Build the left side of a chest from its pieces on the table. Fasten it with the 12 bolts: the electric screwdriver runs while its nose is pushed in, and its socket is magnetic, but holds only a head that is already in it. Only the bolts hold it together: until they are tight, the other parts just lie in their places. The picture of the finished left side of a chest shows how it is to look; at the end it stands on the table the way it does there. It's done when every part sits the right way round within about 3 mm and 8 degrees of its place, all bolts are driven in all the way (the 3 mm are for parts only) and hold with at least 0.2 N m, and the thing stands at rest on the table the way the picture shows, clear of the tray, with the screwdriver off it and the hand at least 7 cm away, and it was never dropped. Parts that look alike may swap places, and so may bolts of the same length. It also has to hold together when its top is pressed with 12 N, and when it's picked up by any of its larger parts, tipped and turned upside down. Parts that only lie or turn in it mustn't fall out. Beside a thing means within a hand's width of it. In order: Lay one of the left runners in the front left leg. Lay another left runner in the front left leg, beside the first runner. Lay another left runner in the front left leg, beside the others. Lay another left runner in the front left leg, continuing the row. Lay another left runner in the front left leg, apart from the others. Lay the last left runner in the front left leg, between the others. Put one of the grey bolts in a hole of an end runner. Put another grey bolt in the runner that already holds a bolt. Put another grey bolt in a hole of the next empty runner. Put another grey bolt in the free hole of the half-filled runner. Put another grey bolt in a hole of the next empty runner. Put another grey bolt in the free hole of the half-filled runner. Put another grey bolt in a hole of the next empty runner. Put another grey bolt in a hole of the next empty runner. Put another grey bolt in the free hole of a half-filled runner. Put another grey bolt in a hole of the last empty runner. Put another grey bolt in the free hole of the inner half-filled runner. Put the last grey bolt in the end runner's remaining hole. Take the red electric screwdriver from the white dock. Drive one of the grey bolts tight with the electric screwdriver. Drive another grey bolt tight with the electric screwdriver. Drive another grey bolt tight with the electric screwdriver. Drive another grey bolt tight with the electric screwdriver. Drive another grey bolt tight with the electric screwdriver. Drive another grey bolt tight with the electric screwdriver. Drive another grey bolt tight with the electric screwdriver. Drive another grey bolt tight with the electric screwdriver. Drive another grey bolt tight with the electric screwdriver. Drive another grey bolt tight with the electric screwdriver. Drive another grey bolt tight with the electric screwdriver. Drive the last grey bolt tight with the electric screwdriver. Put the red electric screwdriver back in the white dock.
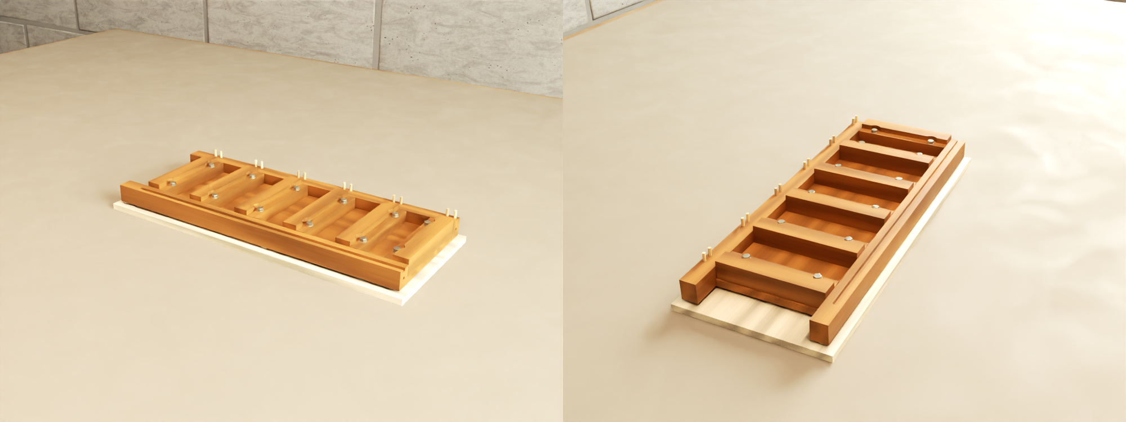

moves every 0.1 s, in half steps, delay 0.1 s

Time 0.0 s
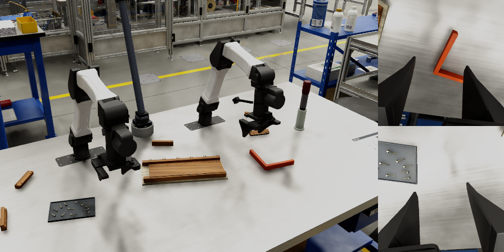C528 R440693511498600504586499552075 L567693588498600501585501552075

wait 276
L503500502
L514500512500498500500
L526500526498494499500
L547502552498488499500
L560502568498486499497
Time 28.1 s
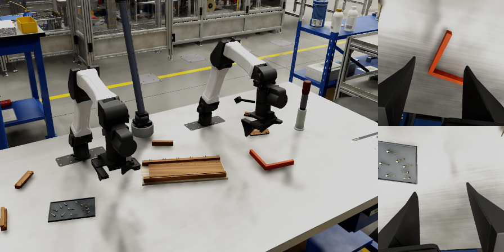C528 R440693511498600504586499552075 L572694593499600501583500556075

L568502579498484499500
L565502585498482499500
L556504591500482500500
L549506596500482500497
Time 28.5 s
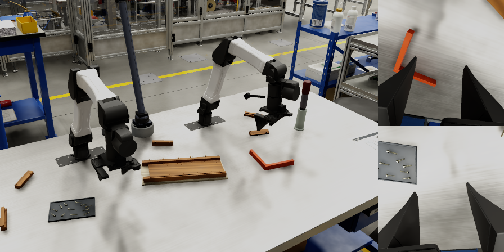C528 R440693511498600504586499552075 L585695609499600501575500566072

L542508601500482500500
L538508604498482499500
L530508609498482499500
L525506610498482499496
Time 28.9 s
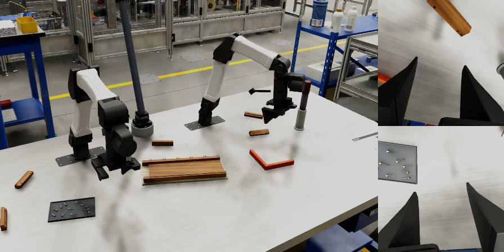C528 R440693511498600504586499552075 L592697630500600500565500576069

L513508611500480500500
L504510610500480500500
L494512609500480500500
L486512609500480500497
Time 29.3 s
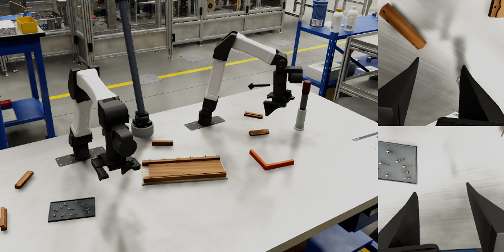C528 R440693511498600504586499552075 L594699651500600501554500584065

L479512607500480500507
L472512603499480497500
L465512599499480497500
L461510590500482500500
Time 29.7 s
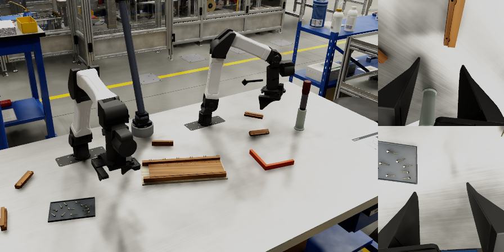C528 R440693511498600504586499552075 L589702672501600500540499591062

L467510566500488500500
L476508542500492500503
L485504522
L493500508500498500495
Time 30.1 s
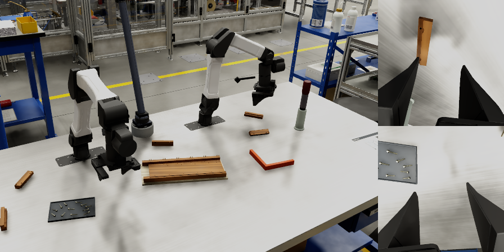C528 R440693511498600504586499552075 L584704681500600501534499594065

hold
hold
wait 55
L498502499500500500497
L498510492499500502500
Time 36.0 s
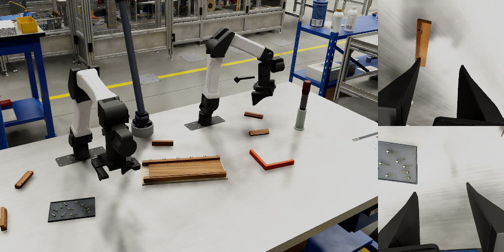C528 R440693511498600504586499552075 L583704681500600500534500594057

L496522482499500506493
L493532468500500509500
L489542462499500511496
L485544469500500509500
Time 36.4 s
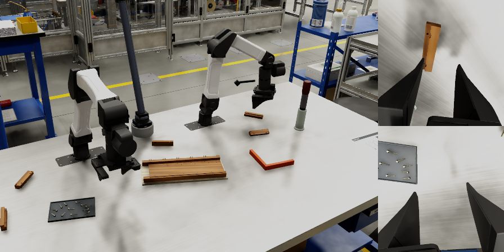C528 R440693511498600504586499552075 L582709676495600499534502594046

L488542480501500507500
L493536487
L498530495501500503494
L498522499
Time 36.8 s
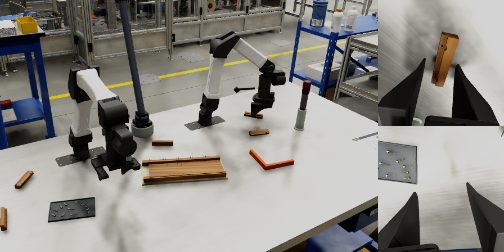C528 R440693511498600504586499552075 L581716673492600499534504594040

L499516502
hold
L498506499
L498504499502500501483
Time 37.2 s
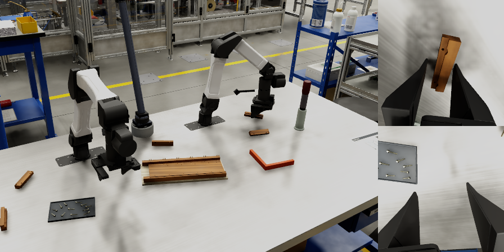C528 R440693511498600504586499552075 L581718673492600499534504594040

hold
hold
L500504500500498500491
hold
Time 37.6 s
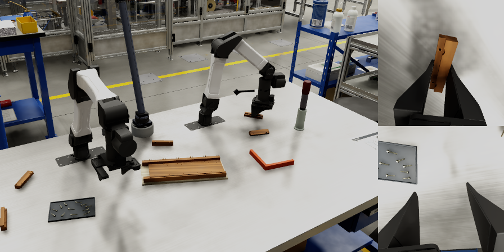C528 R440693511498600504586499552075 L581718673492600499533504594021

hold
hold
hold
L498504499502500501490
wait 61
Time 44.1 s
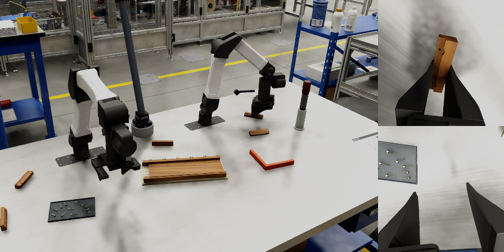C528 R440693511498600504586499552075 L581718673492600500534503594021

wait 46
R497500498 L498500499
R482498495500504500500 L500494500500500500500
R465498489498508499500 L502484501
R438500483498512499500 L505468498501500498500
R417500481498516499497 L508454493502502497500
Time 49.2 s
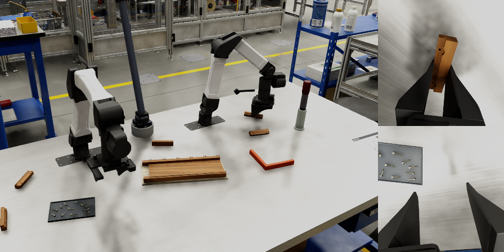C528 R433693509499600504588499547075 L581715673491600500534503594021

R403502484498520499500 L515450481500506496500
R396502489498522499500 L521454463499512497500
R395504496498522499500 L527470440501518498500
R396506501497520501497 L530482418503524499500
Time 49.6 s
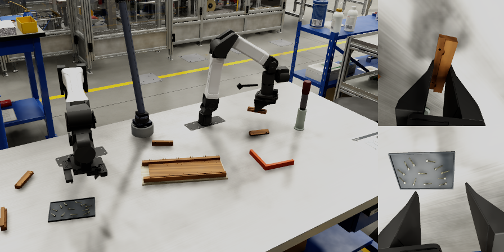C528 R414694507500600503594499533072 L585707667493600501541502591021

R396508510497520501500 L527490403501526498500
R396508517498522499500 L523492398501526498500
R397508524498524499500 L512492397501526498500
R397510532497522501497 L506492396501526498500
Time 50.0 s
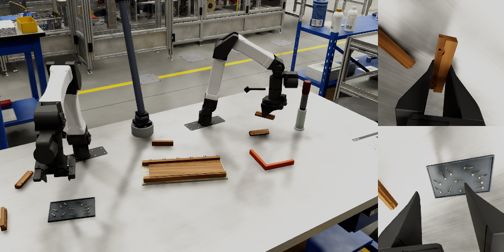C528 R396696509501600502598499520069 L590706650495600503556501583021

R401512541497522501500 L494494396501524498500
R405512547499522502500 L488494395501524498500
R412510554499524502500 L478494396501524498500
R417510561497524501496 L476494397499524497500
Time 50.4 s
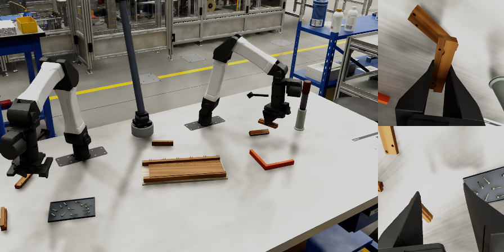C528 R376698517500600501600500504066 L589705629497600503570500572021

R421512570497524501500 L470496398499524497500
R426512575499524502500 L464496401501522498500
R434514576500524500500 L453498405500522500500
R446514571500522500500 L445498410498522499500
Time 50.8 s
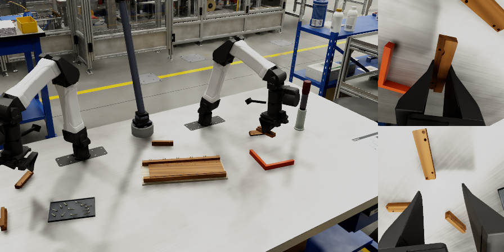C528 R360701533500600500599500484062 L582704607499600503582499557021

R461510556499516502500 L441498416499522497500
R476506539499510502503 L436498418499522497500
R486502520 L430500421498522499500
R495502509500502500495 L422500426498522499500
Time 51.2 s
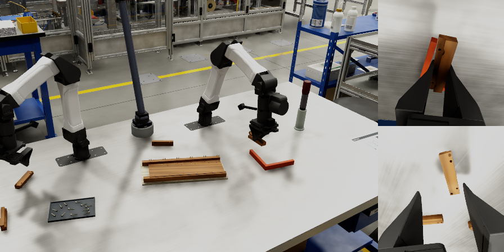C528 R354703540500600500597500476065 L572703592501600501589499545021

L416500430501520498500
L414500433501520498500
L411502438498520499500
L410502447498520499500
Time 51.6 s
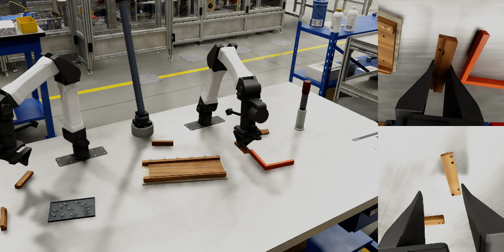C528 R354703541500600500597500476060 L553703577501600500596499529021

L411502454498520499500
L415508459498518499500
L432520473498512499500
L454528483498508499500
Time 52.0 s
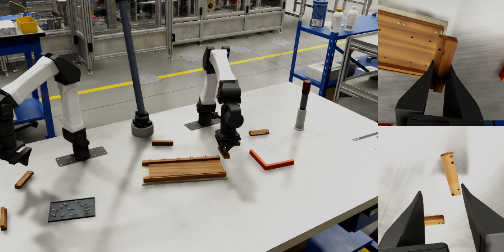C528 R354703541500600500597500476060 L537705570501600498599499517021

L477528492
L491522495498500499500
L498516499
hold
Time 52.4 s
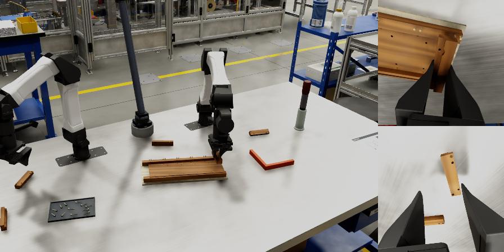C528 R354703541500600500597500476060 L535709568501600497599499515021

L499506502501500498500
hold
hold
L500502500
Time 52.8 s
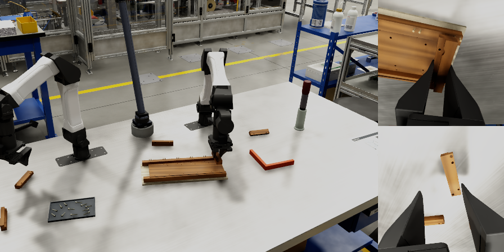C528 R354703541500600500597500476060 L534709569502600497599499515021

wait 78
R497500501499500502503
R500502496503498499500 L499502497
R501504489512498495490 L497502494
R501510478523498492500 L492500489501500498500
R504518461530494492495 L488500484502500497500
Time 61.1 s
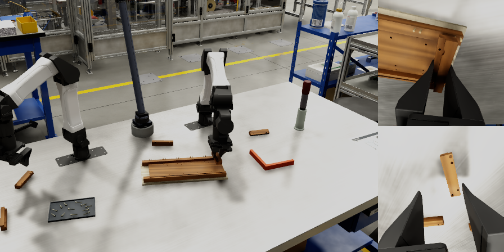C528 R355703540502600506597499477052 L534709568502600497599499515021

R509528455534492492500 L486502480
R511534456536492493500 L484504480501498498500
R511538465531494494500 L487504481501498498500
R508540477522496498500 L489502487
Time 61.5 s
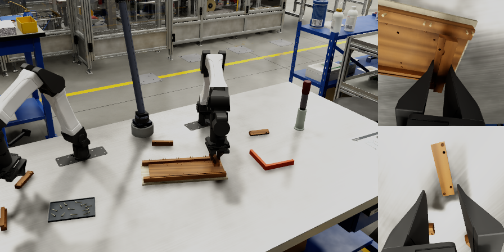C528 R356709531507596528598498482048 L531709564503600498599497516021

R504538489512498500500 L493502492
R499532493504498500492
R497526496
R500518500
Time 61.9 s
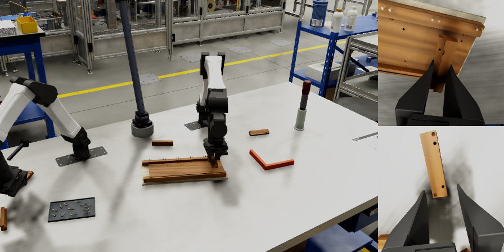C528 R357715529508594535599498483040 L530710563503600498599497516021

R503512504502500501500
hold
hold
R499506502502500501483
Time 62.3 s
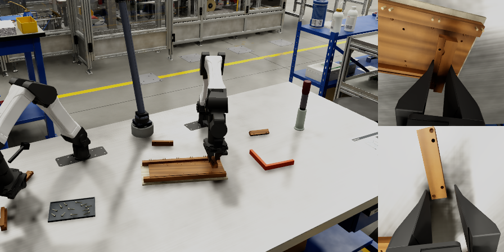C528 R357717529508594534599498483040 L530709563503600498599497516021

hold
hold
R502504501503500499491
hold
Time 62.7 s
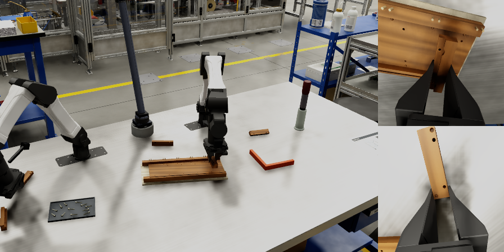C528 R357717529507594534599499483022 L530709563503600498599497516021

hold
R500504500502500501500
hold
R502506501502500501490
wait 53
R500504500
R500498500500500500500 L498504499
R499488497 L494506499
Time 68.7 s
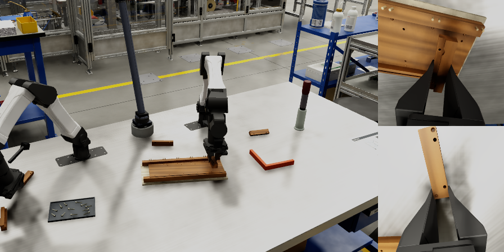C528 R357717529507594535599499483021 L530710563503600498599497516021

R499478497499500502500 L488508498
R498470499 L481512496499500497500
R497460501 L480516495
R500452500 L483520497
